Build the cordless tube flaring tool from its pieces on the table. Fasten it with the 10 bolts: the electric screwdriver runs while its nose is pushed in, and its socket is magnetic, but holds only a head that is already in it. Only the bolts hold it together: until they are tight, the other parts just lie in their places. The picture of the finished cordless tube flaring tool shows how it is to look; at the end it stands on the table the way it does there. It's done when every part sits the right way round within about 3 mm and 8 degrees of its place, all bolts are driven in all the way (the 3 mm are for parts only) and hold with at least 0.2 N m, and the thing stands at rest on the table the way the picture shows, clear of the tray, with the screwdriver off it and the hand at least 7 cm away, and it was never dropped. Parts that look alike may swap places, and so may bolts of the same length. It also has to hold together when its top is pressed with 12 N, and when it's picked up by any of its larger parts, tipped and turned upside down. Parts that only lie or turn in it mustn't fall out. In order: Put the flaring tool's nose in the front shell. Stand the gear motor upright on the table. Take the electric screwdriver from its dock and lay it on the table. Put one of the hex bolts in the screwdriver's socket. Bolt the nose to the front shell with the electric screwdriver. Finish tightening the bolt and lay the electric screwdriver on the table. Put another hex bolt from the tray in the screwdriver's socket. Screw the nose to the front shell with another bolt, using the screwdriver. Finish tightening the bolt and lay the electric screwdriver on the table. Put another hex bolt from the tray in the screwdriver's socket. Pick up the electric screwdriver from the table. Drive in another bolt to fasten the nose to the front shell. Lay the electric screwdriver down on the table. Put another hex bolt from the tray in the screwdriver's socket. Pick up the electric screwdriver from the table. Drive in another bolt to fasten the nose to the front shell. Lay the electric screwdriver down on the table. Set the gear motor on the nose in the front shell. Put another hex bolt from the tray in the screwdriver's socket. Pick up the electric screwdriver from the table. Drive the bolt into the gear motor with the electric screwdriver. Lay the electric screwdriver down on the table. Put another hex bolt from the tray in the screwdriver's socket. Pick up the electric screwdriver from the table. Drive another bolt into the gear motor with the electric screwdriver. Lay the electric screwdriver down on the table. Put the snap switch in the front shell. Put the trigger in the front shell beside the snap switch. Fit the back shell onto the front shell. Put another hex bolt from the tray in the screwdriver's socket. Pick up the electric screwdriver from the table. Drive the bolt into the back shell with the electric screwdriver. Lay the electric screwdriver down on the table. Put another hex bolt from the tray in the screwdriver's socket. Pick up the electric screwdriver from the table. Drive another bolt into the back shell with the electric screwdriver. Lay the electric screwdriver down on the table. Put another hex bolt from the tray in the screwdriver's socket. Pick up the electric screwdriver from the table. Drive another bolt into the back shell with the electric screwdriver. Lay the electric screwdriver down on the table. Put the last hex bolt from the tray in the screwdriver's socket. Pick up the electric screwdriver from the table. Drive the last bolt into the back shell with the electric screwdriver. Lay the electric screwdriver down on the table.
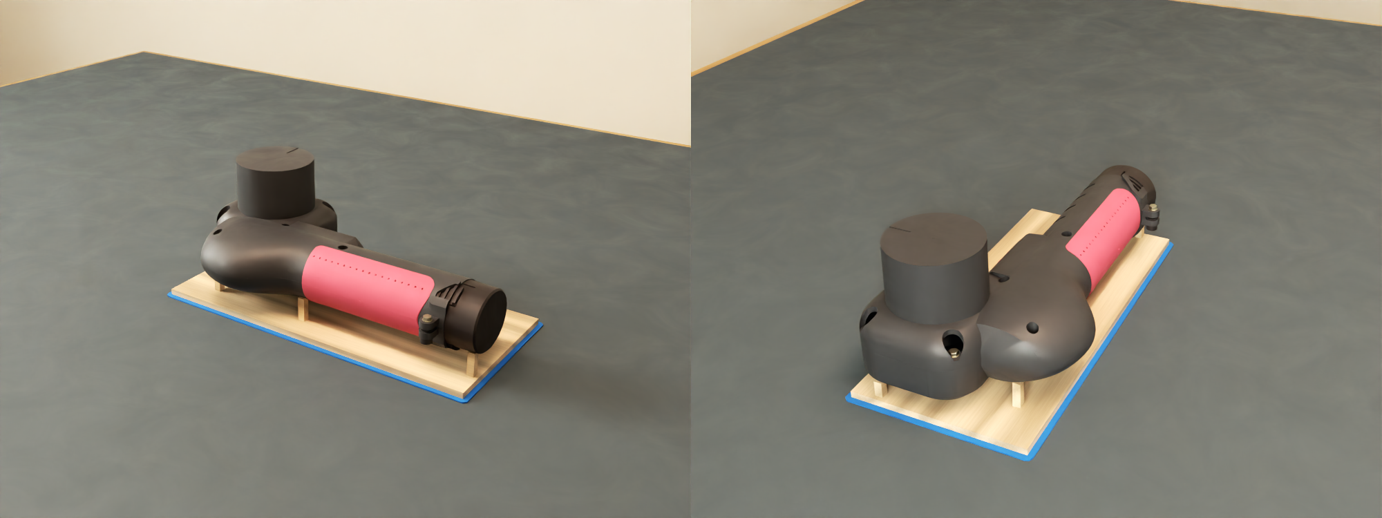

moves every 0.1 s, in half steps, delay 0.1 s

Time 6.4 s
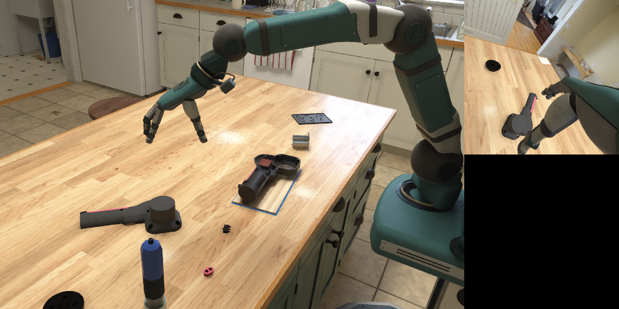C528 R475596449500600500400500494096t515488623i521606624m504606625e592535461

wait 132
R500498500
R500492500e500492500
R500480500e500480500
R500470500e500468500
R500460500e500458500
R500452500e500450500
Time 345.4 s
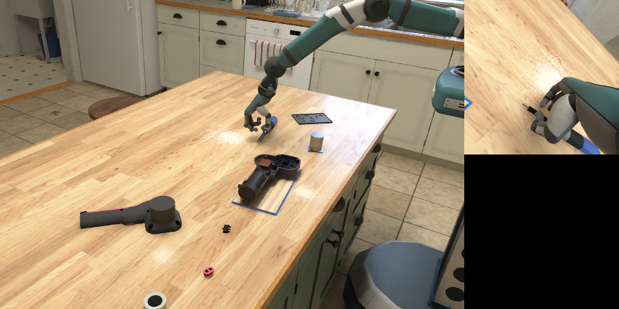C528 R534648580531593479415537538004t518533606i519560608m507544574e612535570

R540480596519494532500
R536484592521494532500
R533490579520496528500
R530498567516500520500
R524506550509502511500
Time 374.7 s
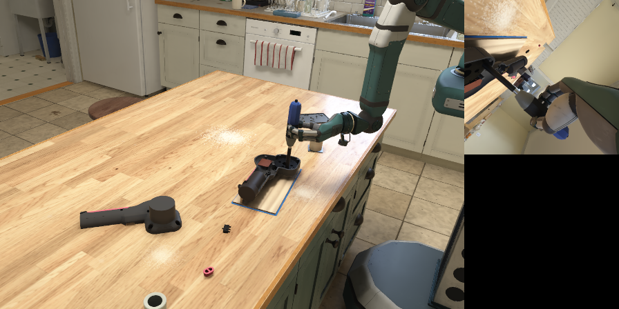C528 R551617517406499533467501406026t514529624i524570625m506570625e617525529

hold
hold
hold
hold
Rt505531488
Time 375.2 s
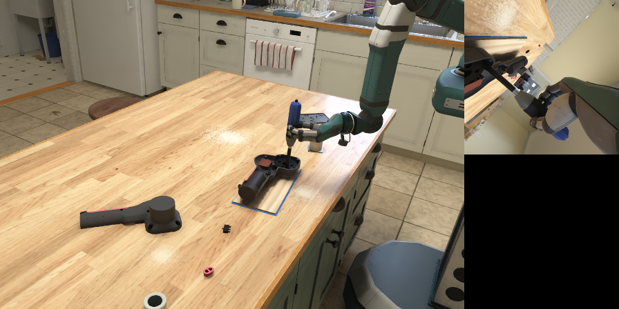C528 R551617516406499533467501406017t514532624i523565624m506565623e617525529

R502506504t506527489i498488497m500489497
R500502504t501510496i499494499m500495499
Ri499492499m500496499
R500500500t501510496i499491498m499496499
Rt501511495i499490497m499495498
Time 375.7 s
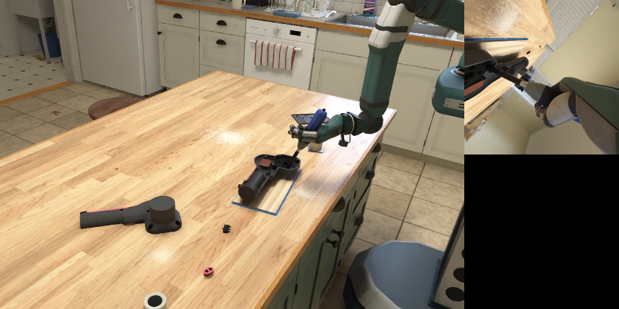C528 R551618517406500533467502406000t517551618i523559623m506555621e617525529

Rt501512494i499489496m500494498
Rt502512494m500494498
Rt502512494i498489496
Rt502513494m500494498
Ri498488496
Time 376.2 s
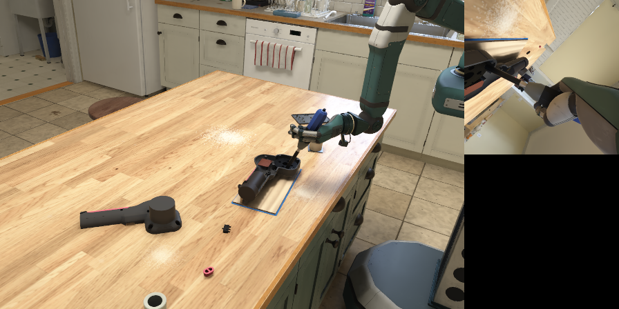C528 R551618517406500533467502406000t517552618i523558624m506553621e617525529

R500500502
Rt502514492m499494497
R500502502i497487495
Rt501515492
R500500500
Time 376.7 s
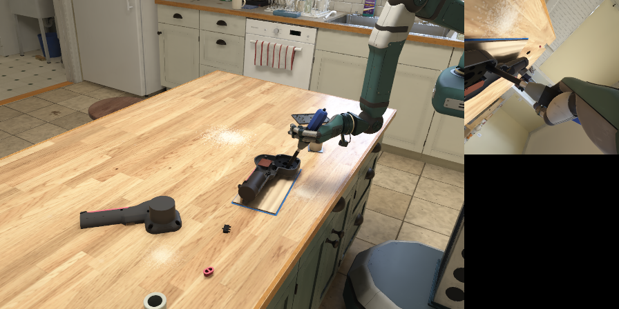C528 R551618517406500533467502406000t517552619i524557624m505551621e617525529

hold
hold
hold
Rm500495498
hold
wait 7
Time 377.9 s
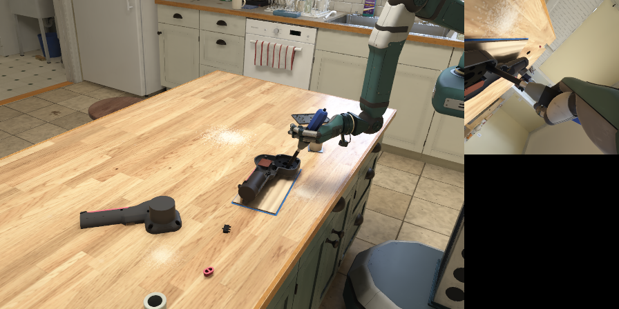C528 R551618517406500533467502406000t516553619i523557624m505551621e617525529

hold
hold
hold
hold
hold
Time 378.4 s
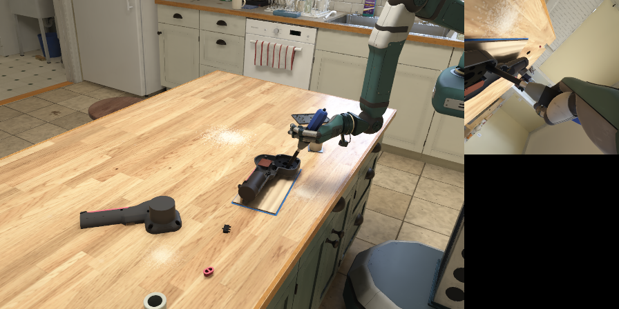C528 R551618517406500533467502406000t516553619i523557624m505551621e617525529

hold
hold
hold
hold
hold
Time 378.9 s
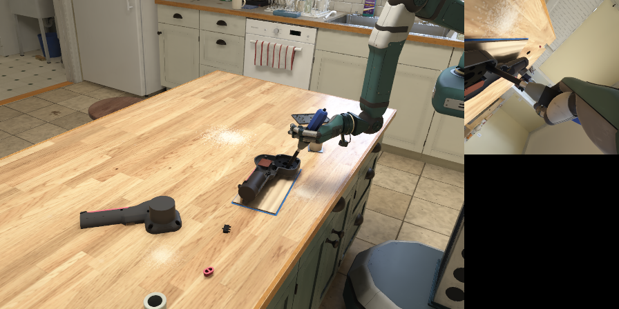C528 R551618517406500533467502406000t516553619i523557624m505551621e617525529

hold
hold
hold
hold
hold
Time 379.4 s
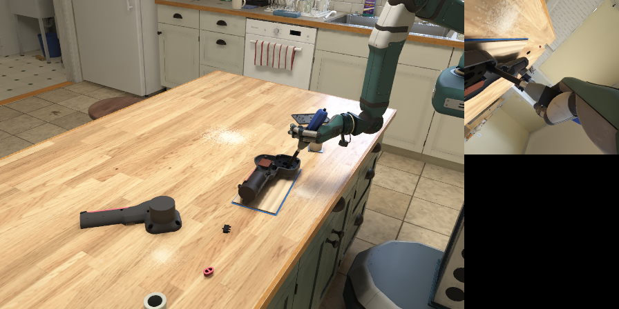C528 R551618517406500533467502406000t516553619i523557624m505551621e617525529

hold
hold
hold
hold
hold
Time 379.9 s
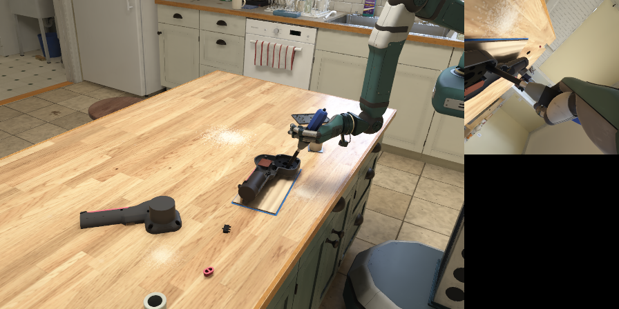C528 R551618517406500533467502406000t516553619i523557624m505551621e617525529

hold
hold
hold
hold
hold
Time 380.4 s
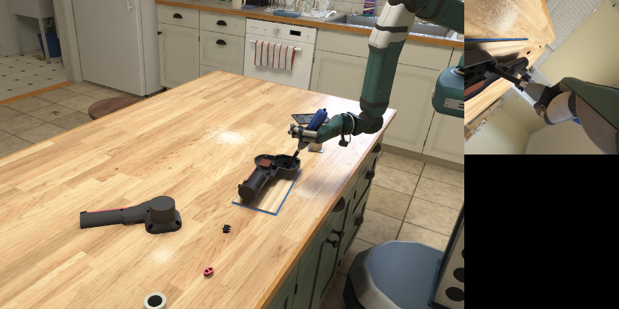C528 R551618517406500533467502406000t516553619i523557624m505551621e617525529

hold
hold
hold
hold
hold
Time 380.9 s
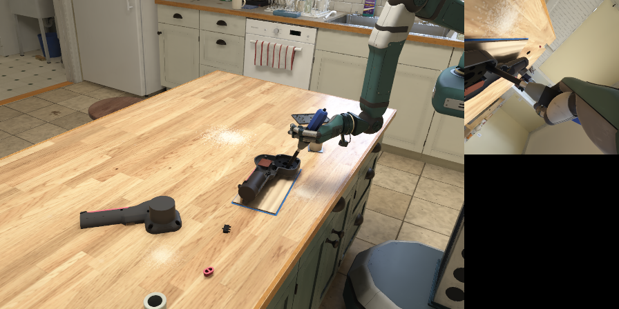C528 R551618517406500533467502406000t516553619i523557624m505551621e617525529

hold
hold
hold
hold
hold
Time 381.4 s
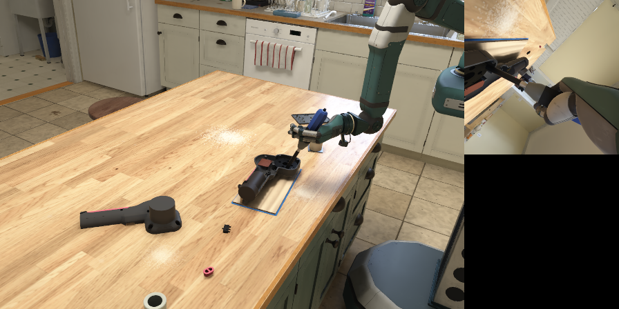C528 R551618517406500533467502406000t516553619i523557624m505551621e617525529

hold
hold
hold
hold
hold
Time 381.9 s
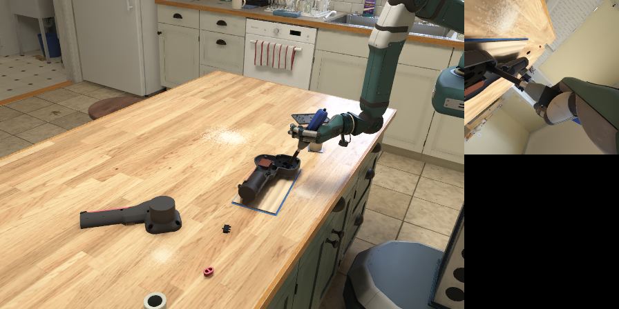C528 R551618517406500533467502406000t516553619i523557624m505551621e617525529

hold
hold
hold
hold
hold
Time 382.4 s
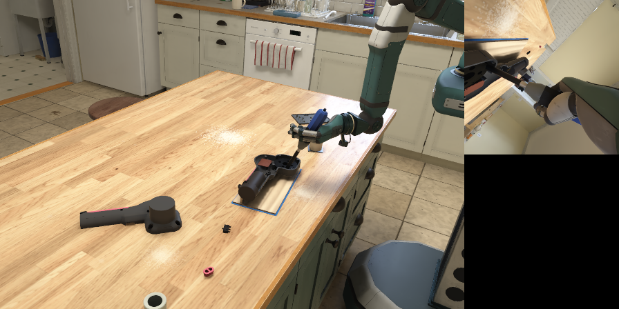C528 R551618517406500533467502406000t516553619i523557624m505551621e617525529

hold
hold
hold
hold
hold
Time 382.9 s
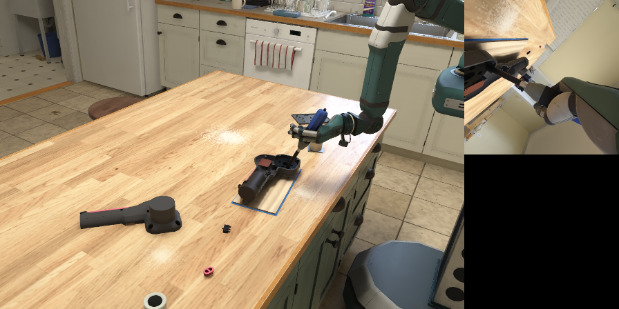C528 R551618517406500533467502406000t516553619i523557624m505551621e617525529

hold
hold
hold
hold
hold
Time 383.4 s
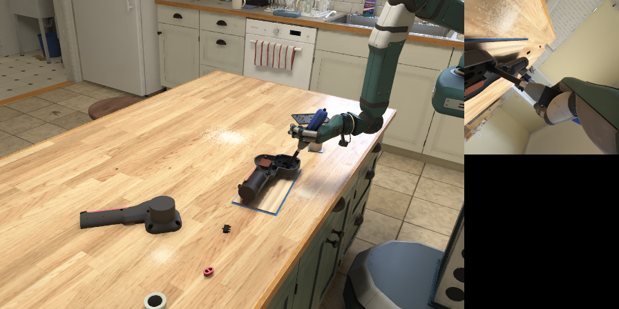C528 R551618517406500533467502406000t516553619i523557624m505551621e617525529

hold
R498500502m500495497
R494500503t501508496i498489497m500497499
R491498505500502500500t500495502i499495499m501503502
R489496507t499485505i500500501m501507504
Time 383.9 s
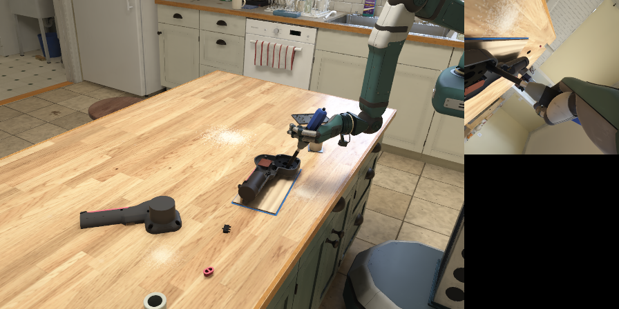C528 R551618517406500534466502406000t516551620i523557625m505551622e617525529

R488494505t499484504i501501500m501507503
R488494505500502500500
R488496505
R487496507500502500500t500498501
R487494507
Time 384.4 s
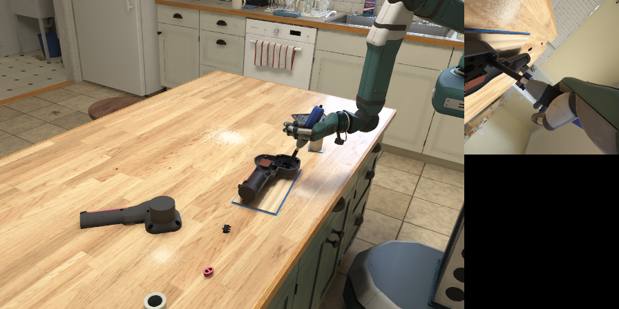C528 R548617519406500535465502406007t515536624i524558625m506558625e617524530

R489496507500502500500
R489498507
R488498505
R488498505498502500500
R488498505
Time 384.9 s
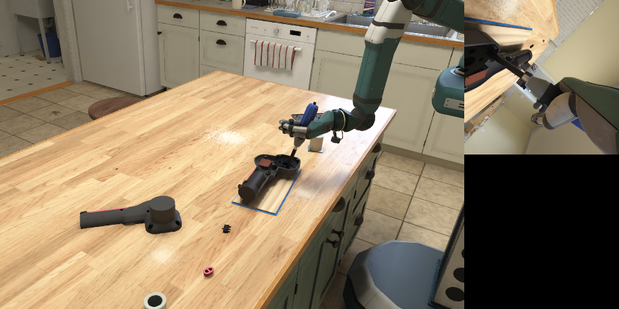C528 R544616520407500537463501407008t515535625i524558625m506558625e617524532

R488498505500502500500
R488498505t499500500
R490498505
R489498507500502500500
R489498507
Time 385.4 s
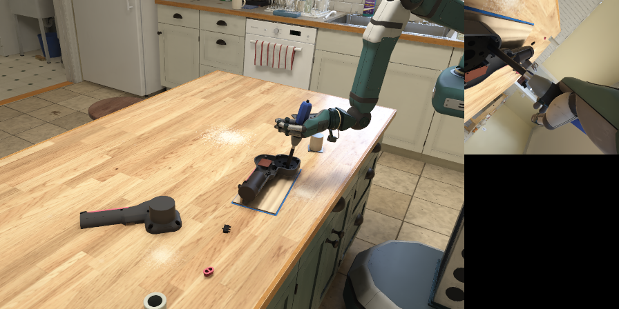C528 R542616522407500538462501407008t515535625i524558625m506558625e616524533

R489500507500502500500
R490500505
R492498503t501500500
hold
hold
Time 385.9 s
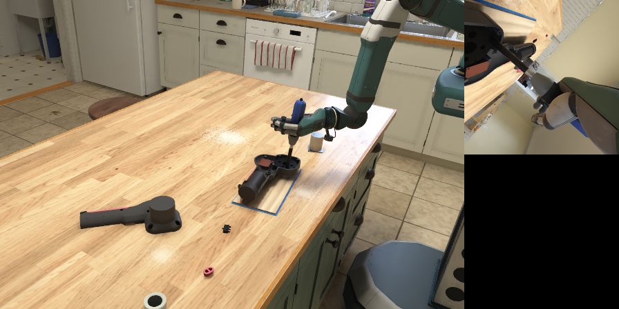C528 R539615523408500539461501408008t515535625i524558625m506558625e616524533

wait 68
Rt500494500i500506500m501506500
R496500500
R494500499m500505500
R492500501
R494500501
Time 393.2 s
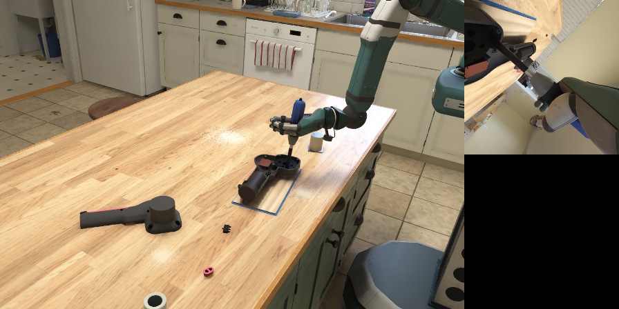C528 R539615523408500539461501408019t515530625i524564625m507564625e616524533

R494500499500500500500
R494500499
R494500499
R496500502
R496500502
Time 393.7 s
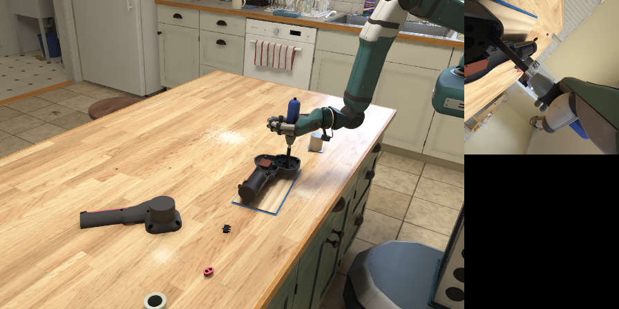C528 R537615523408500539461501408020t515529625i524564625m506564625e616525534

R496500502
R498500500500500500500
hold
hold
hold
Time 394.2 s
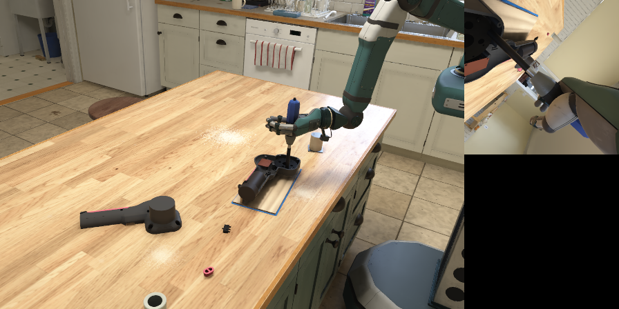C528 R536615523408500539461501408020t515529625i524564625m506564625e616525534

R504500498
R508498497
R508498497
R508498497500498500500
R512500495
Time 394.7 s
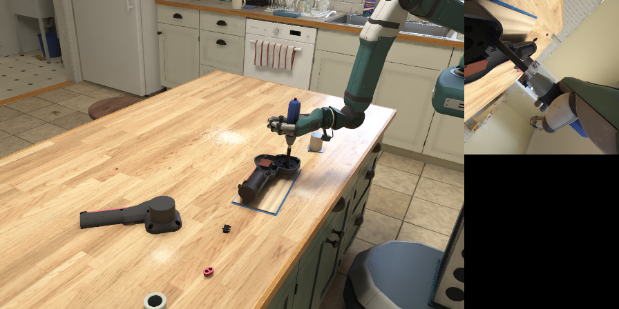C528 R538615522408500539461502408020t515529625i524564625m506564625e616525533

R515500493
R517500491500498500500
R517500491500498500500
R517500491
R515500493500498500500
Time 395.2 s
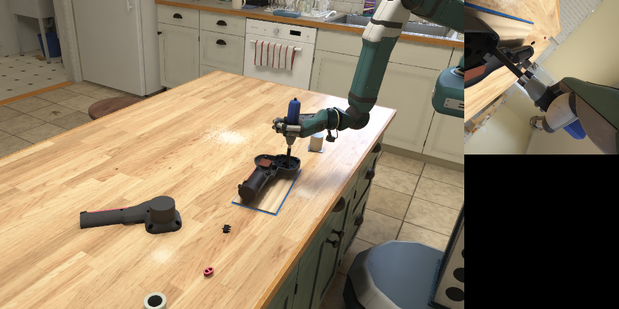C528 R542615520407500537463502407020t515529625i524564625m506564625e617524532

R512500495
R510498497
R510498497
R508500497500498502500
R504500498
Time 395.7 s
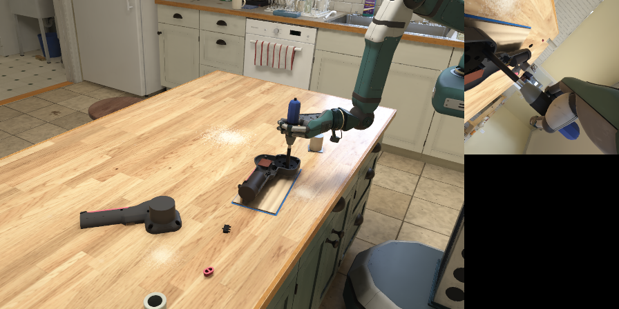C528 R545615519407500536464502407020t515529625i524564625m506564625e617523531

R500500500500500500500
hold
hold
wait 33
Rt500495500i500505500m500505500
Rt500488500i500512500m500512500
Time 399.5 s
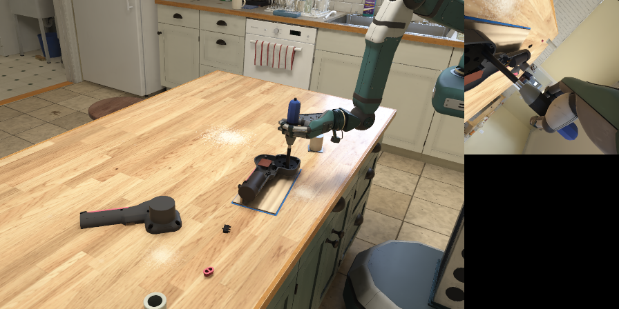C528 R545615519407500536464501407020t515529625i524564625m506564625e617523531

hold
hold
hold
hold
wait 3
R502502500
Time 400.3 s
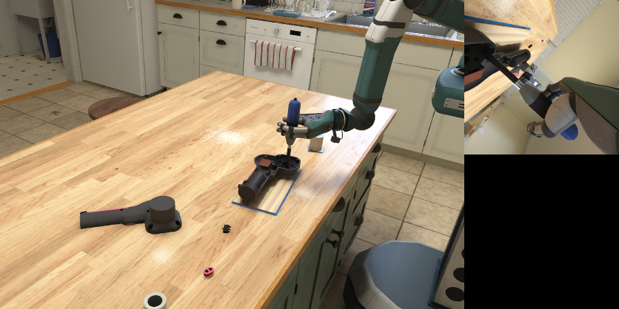C528 R545615519407500536464501407043t515518625i524576625m506576625e617523531

R508502499
R512502497500498500500
R514502495
R516502495500498500500
R519502494500498500500
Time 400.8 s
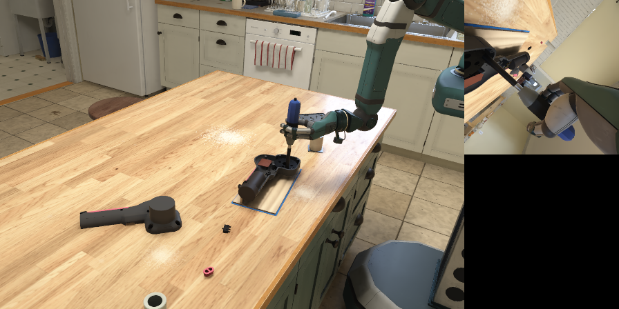C528 R548616518406500535465501406043t515517625i524576625m506576625e617524530

R519502494500498500500
R514502495
R506500497
R502498498
R502498498500500500500
